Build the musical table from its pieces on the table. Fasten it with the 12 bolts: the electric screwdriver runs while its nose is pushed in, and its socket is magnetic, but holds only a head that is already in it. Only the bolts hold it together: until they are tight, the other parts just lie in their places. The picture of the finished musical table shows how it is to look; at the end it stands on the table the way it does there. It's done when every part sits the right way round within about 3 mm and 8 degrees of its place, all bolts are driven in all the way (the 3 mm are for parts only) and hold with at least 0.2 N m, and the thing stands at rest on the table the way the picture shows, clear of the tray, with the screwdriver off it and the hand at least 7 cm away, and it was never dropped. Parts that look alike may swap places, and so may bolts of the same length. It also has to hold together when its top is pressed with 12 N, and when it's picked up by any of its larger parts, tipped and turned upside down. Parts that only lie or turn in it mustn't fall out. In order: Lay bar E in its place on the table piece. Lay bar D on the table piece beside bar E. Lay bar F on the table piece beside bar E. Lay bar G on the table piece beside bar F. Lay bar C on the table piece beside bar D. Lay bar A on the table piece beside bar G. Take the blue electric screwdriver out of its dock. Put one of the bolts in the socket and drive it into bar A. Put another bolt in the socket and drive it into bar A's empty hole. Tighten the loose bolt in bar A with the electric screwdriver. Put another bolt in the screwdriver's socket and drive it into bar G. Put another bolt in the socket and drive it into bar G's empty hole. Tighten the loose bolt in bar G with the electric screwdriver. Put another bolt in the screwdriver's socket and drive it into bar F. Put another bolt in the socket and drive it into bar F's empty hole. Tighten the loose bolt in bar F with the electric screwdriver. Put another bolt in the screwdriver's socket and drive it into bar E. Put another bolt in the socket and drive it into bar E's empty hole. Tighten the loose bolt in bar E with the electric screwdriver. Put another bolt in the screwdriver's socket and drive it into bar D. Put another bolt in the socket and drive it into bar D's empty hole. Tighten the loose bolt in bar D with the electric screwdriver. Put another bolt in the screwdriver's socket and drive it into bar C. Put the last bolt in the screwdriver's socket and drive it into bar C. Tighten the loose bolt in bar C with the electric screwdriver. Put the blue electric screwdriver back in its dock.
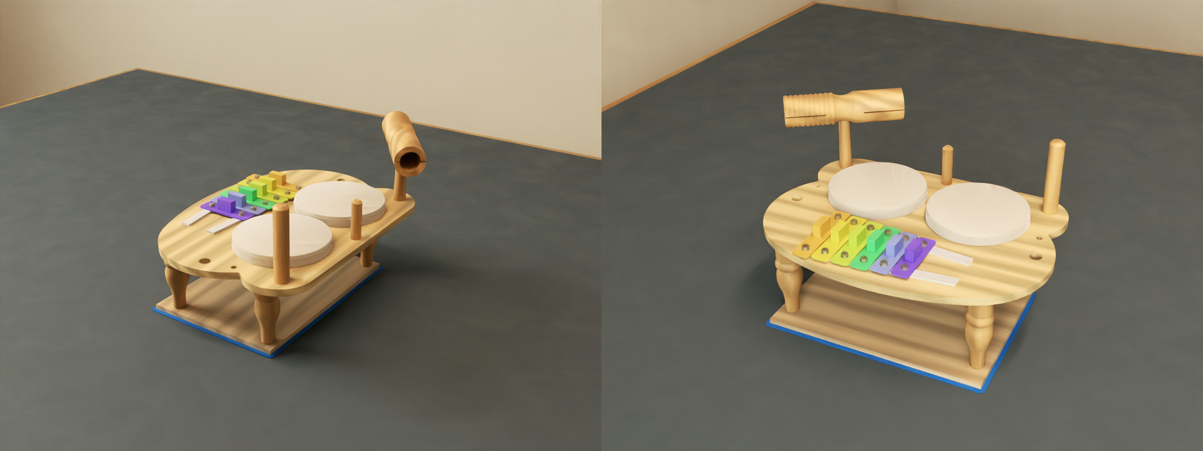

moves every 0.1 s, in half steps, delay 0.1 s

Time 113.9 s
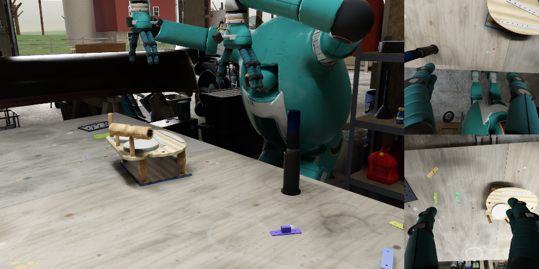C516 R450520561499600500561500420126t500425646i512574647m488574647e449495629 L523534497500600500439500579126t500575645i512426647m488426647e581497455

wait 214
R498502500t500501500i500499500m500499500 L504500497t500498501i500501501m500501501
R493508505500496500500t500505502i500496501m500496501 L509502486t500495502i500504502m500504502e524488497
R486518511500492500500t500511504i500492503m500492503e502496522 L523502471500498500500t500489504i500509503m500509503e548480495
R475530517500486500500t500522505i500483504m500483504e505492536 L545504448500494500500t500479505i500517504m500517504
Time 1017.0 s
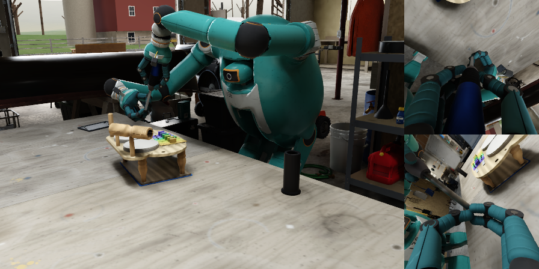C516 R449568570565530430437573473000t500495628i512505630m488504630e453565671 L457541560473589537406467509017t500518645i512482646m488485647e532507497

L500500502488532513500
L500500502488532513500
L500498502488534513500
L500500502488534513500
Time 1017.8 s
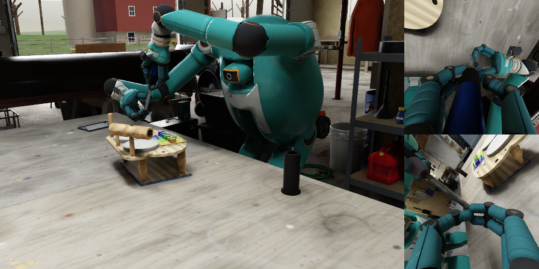C516 R449568570565530430437573473000t500495629i512505630m488504630e453565671 L457541561473590534430457557017t500517645i512482646m488485647e531507498

L500500500500502500500
hold
hold
Le495524505
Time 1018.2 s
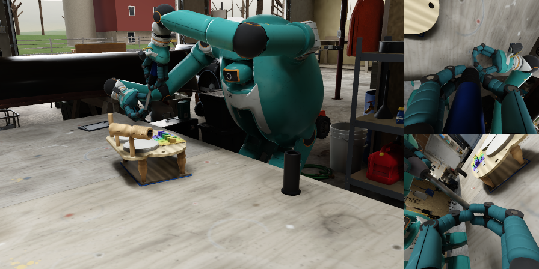C516 R449568570565530430437573473000t500495629i512505630m488504630e453565671 L457541561473590534432457559017t500518645i512482646m488485647e531507498

hold
hold
hold
hold
hold
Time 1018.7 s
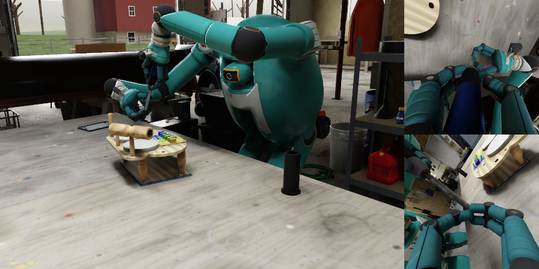C516 R449568570565530430437573473000t500495629i512505630m488504630e453565671 L457541561473590534431457559017t500518645i512482646m488485647e530510498

L500498500
L502496500
L504492499
L504490497
L505486497
L507484495
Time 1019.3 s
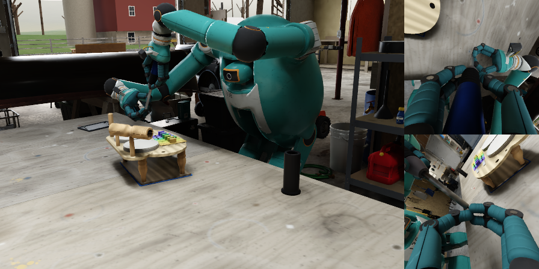C516 R449568570565530430437573473000t500495628i512504630m488504630e453565671 L458539560473590534431457559017t500518645i512482646m488485647e531509498

L505486497500500502500
L504490497
hold
L502496500
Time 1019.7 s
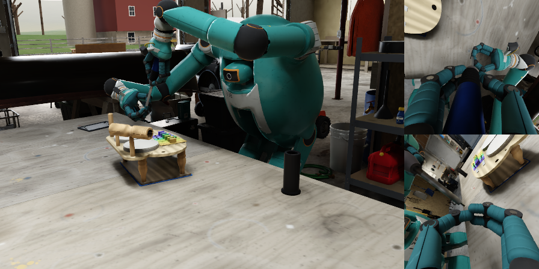C516 R449568570565530430437573473000t500495628i512503629m488504630e453565671 L459537560472590535432456559017t500518645i512482646m488485647e532508497

hold
hold
hold
hold
L500500500
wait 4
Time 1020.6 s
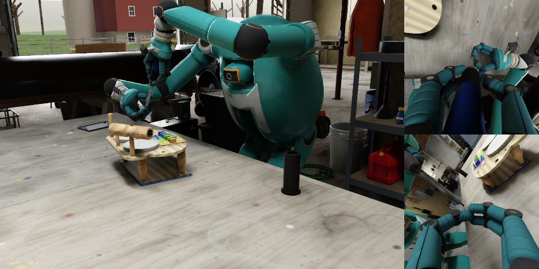C516 R449568570565530430437573473000t500495628i512503629m488504630e453565671 L459537560472590535432456559017t500518645i512482646m488485647e532508497

hold
hold
hold
hold
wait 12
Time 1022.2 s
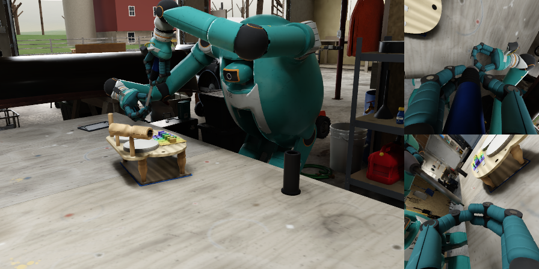C516 R449568570565530430437573473000t500495628i512503629m488504630e453565671 L459537560472590535432456559017t500518645i512482646m488485647e532508497

hold
hold
hold
hold
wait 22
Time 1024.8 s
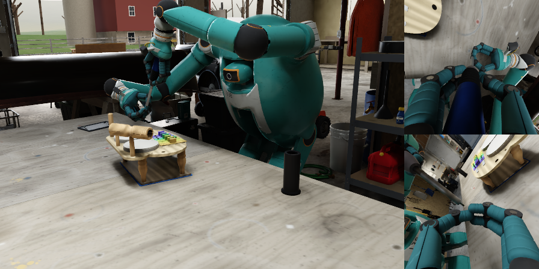C516 R449568570565530430437573473000t500495628i512503629m488504630e453565671 L459537560472590535432456559017t500518645i512482646m488485647e532508497

hold
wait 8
L500498498500498498500
L501496494
L503494483499496496500
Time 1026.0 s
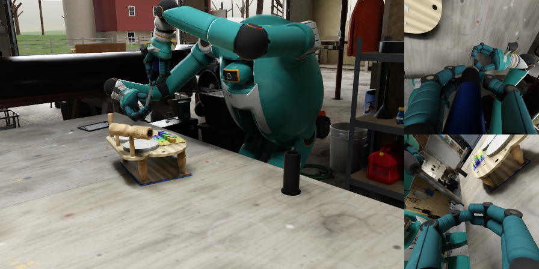C516 R449568570565530430437573473000t500495628i512503629m488504630e453565671 L459537559473590534431457558017t500518645i512482646m488485647e532508497

R500500502 L508496466496492493500
R495498507 L509498453496488489500
R485496517502502500500 L508500447495486487500
R474496534512504498500 L506500446493484485500
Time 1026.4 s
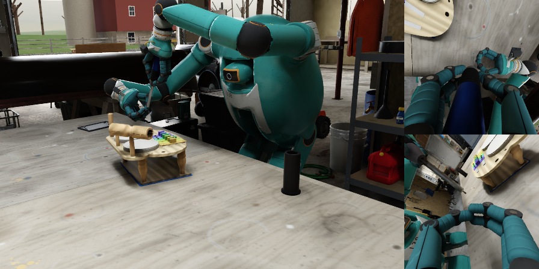C516 R448568571565530430437573474000t500495628i512503629m488504630e453564672 L460537551476592531425463554017t500518645i512482646m488485647e534506495

R463500552528508497500 L508500445493484485500
R458506563542514496500 L510500445493484487500
R457510570554520493500 L509502443493484487500
R455514572560526492500 L509502441493484487500
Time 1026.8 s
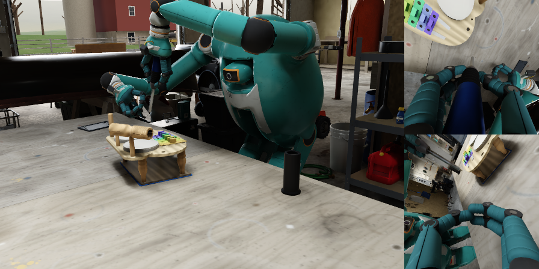C516 R440569583560545434439579498000t500495628i512503629m488504630e449554682 L462537539483596524415474546017t500518645i512482646m488485647e536503494

R454516576560530494500 L509502443491484485500
R454518578558532497500 L509500443491484487500
R452520577557536499500 L509500441491484487500
R452520577555540499500 L511502441491484487500
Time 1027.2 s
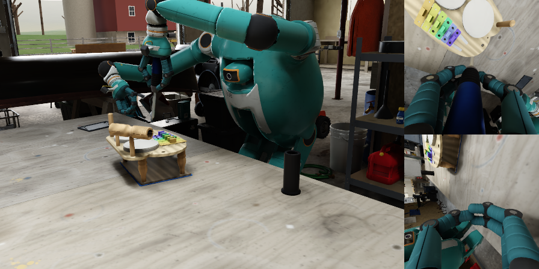C516 R430573601548570447447572546000t500495628i512503629m488504630e446540692 L464538526490598517408485536017t500518645i512482646m488485647e538501493

R454522578553542502500 L511500441491484487500
R456524578550544506500e502452532 L511498441490484490500
R458522578549548509500 L513500442490484490500
R458520578547550511500 L512502447490484490500
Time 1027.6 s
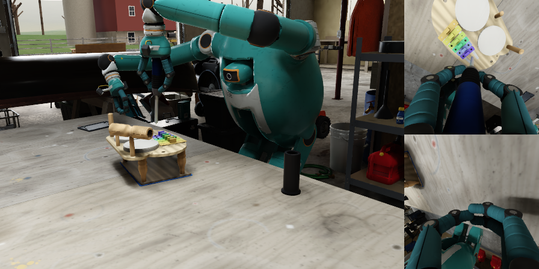C516 R419579618531588465469545584000t500495628i512503629m488504630e446529699 L467539513498600509403495525017t500518645i512482646m488485647e539499492

R454518576544550514500 L509502453490486490500e500484502
R454524578540550515500 L505510464492488491500e501484504
R456526578536552519500 L502516479495492495500
R461524569531548520500 L500518492498496498500e502496500
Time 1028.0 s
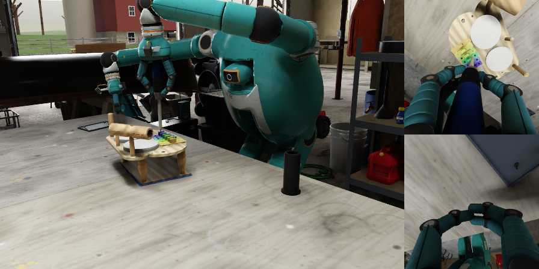C516 R409583636512598486502514599000t500495628i512503629m488504630e448519703 L468540503504600503401503515017t500518645i512482646m488485647e539497493

R472528553524536516500 L502520498
R480518533514522511500 L500508500
R491512514507510505500 L498504500
R498510502 L498502500
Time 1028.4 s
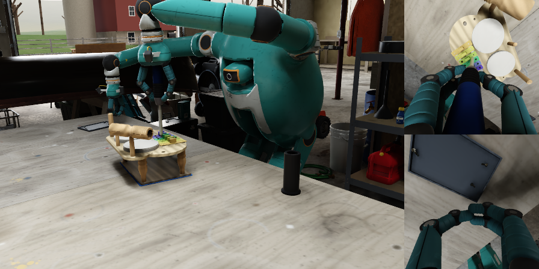C516 R403588646500600500525500597000t500495628i512503629m488504630e449518704 L469544502504600503401504514017t500518645i512482646m488485647e539497492

hold
hold
hold
hold
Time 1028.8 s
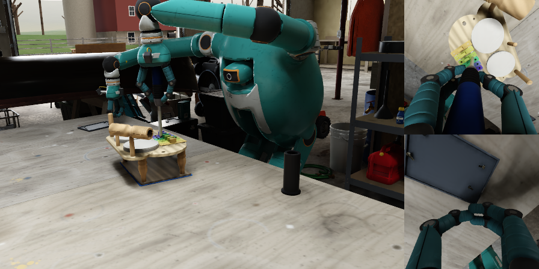C516 R403589646500600500525500597000t500495628i512503629m488504630e448519704 L468544503504600503401504514017t500518645i512482646m488485647e539498492

hold
hold
hold
hold
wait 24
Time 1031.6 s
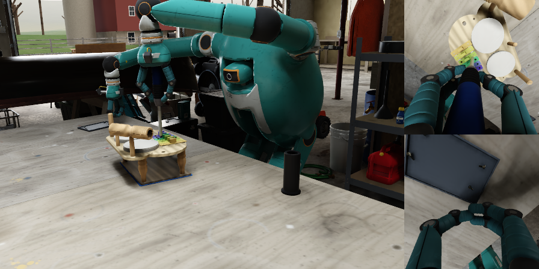C516 R403589646500600500525500597000t500495628i512503629m488504630e448519704 L468544503504600503401504514017t500518645i512482646m488485647e539498492

hold
hold
hold
hold
hold
Li500527487
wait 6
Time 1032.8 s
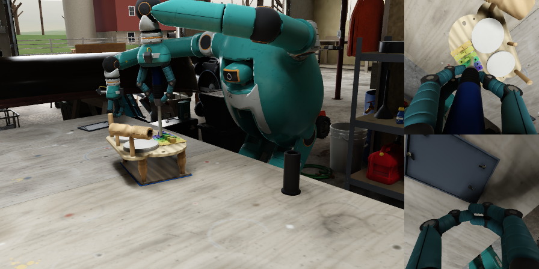C516 R403589646500600500525500597000t500495628i512503629m488504630e448519704 L468544503504600503401504514017t500518645i512482646m488485647e539498492

hold
hold
hold
hold
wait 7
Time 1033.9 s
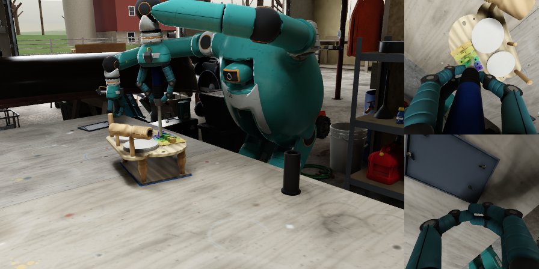C516 R403589646500600500525500597000t500495628i512503629m488504630e448519704 L468544503504600503401504514017t500518645i512482646m488485647e539498492

hold
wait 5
L500498498
L498500492
L498502490
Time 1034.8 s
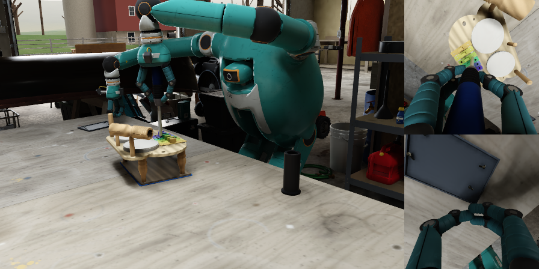C516 R403589646500600500525500597000t500495628i512503629m488504630e448519704 L468544501504600503401504514017t500518645i512482646m488485647e539498492

L499502494
L500502498
L500502498
L500502498
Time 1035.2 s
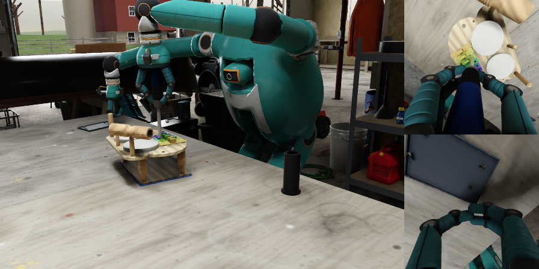C516 R403589646500600500525500597000t500495628i512503629m488504630e448519704 L468545501504600503401504514017t500518645i512482646m488485647e539498492

L502502500
L502502502
L503502504
L501502504
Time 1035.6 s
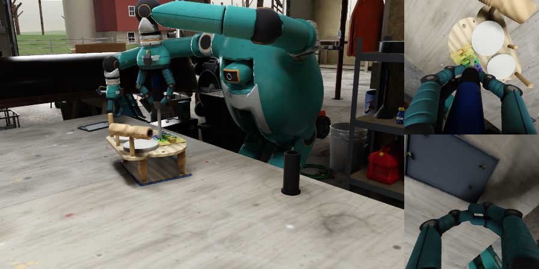C516 R403589646500600500525500597000t500495628i512503629m488504630e448519704 L468545501504600502401504514017t500518645i512482646m488485647e539498492

L498502502
L496502501
L496502499
L497500496
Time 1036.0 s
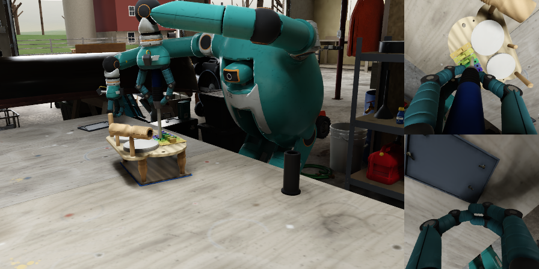C516 R403589646500600500525500597000t500495628i512503629m488504630e448519704 L468545501504600503401504514017t500517645i512482646m488485647e539498493

L501500496
L504498497
L504498499
L502500502
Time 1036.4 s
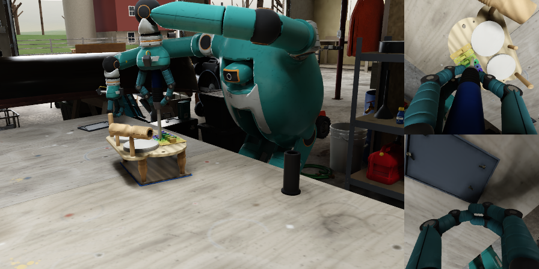C516 R403589646500600500525500597000t500495628i512503629m488504630e448519704 L468546501504600503401504514017t500518645i512482646m488485647e539499492

L501502504
L501502504
L499502504
L498502502
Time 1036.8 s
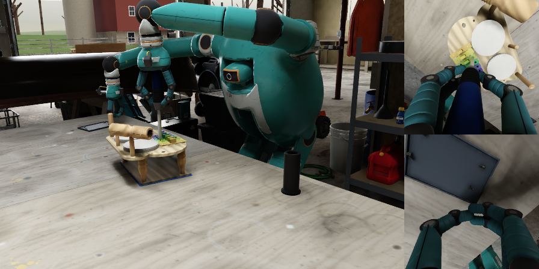C516 R403589646500600500525500597000t500495628i512503629m488504630e448519704 L468546501504600502401503514017t500518645i512482646m488485647e539499492

L498502502
L498502500
L498502498
hold
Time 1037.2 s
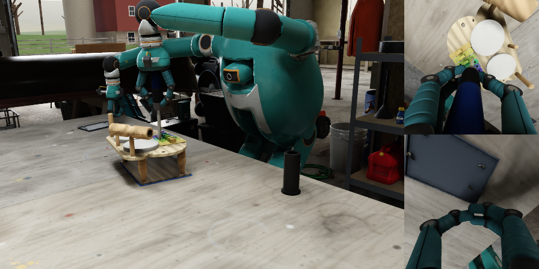C516 R403589646500600500525500597000t500495628i512503629m488504630e448519704 L468546501504600502401504514017t500517645i512482646m488485647e539499492

L500500498
L502500498
L504500497
L504500499
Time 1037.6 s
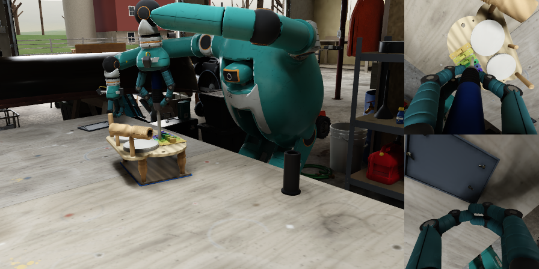C516 R403589646500600500525500597000t500495628i512503629m488504630e448519704 L468546501504600503401504514017t500518645i512482646m488485647e539499492

L503502504
L501502504
L498500502
L496500501
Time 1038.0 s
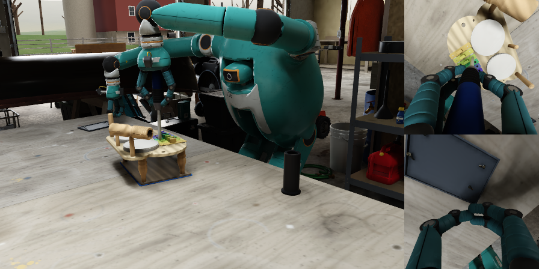C516 R403589646500600500525500597000t500495628i512503629m488504630e448519704 L468546501504600502401503514017t500518645i512482646m488485647e539499492

L496502499
L498500498
L499500496
L501500496
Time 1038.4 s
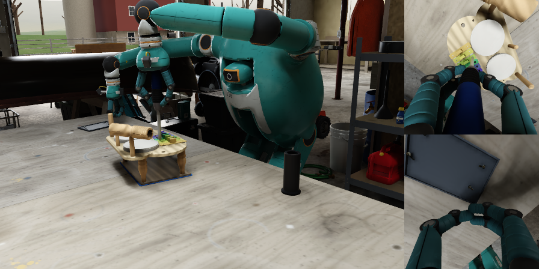C516 R403589646500600500525500597000t500495628i512503629m488504630e448519704 L468546501504600503401504514017t500518645i512482646m488485647e539499493

L502500500
L502500502
hold
hold
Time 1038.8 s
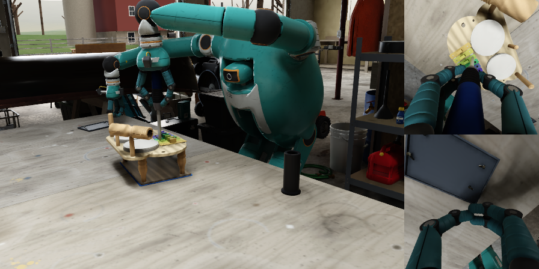C516 R403589646500600500525500597000t500495628i512503629m488504630e448519704 L468546501504600503401503514017t500518645i512482646m488485647e539499492

hold
hold
Le494522501
hold
hold
